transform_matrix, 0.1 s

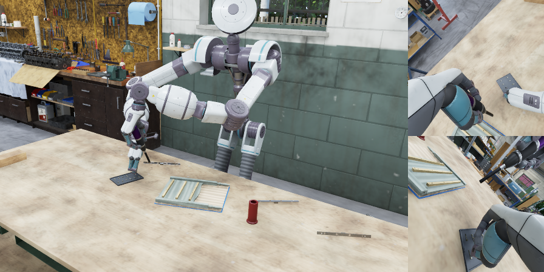R 674 -215 786, 14 -8 -99, 83 55 7, 0, tips 24 50 133, 28 66 135, 9 54 84. L 747 -97 1004, -44 11 -89, -87 19 45, 23, tips 20 -31 153, 33 -74 154, 7 -75 155. Base. Camera 1916 1053 1608, -78 -53 -33, -56 82 3
right matrix: -0.541 0.830 0.135 0.674 0.830 0.553 -0.078 -0.215 -0.139 0.070 -0.988 0.786; gripper: 0.000; thumb: 0.024 0.050 0.133; index: 0.028 0.066 0.135; middle: 0.009 0.054 0.084
left matrix: -0.216 -0.873 -0.438 0.747 -0.976 0.187 0.108 -0.097 -0.012 0.451 -0.893 1.004; gripper: 0.023; thumb: 0.020 -0.031 0.153; index: 0.033 -0.074 0.154; middle: 0.007 -0.075 0.155
base: 0.000 0.000 0.000

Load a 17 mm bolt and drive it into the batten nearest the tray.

right matrix: -0.611 0.736 0.291 0.675 0.732 0.665 -0.145 -0.187 -0.300 0.124 -0.946 0.786; thumb: 0.025 0.052 0.132; index: 0.029 0.064 0.133; middle: 0.009 0.054 0.083
left matrix: -0.216 -0.873 -0.437 0.747 -0.976 0.187 0.108 -0.097 -0.012 0.450 -0.893 1.005; gripper: 0.008; thumb: 0.022 -0.065 0.142; index: 0.030 -0.056 0.147; middle: 0.007 -0.053 0.143
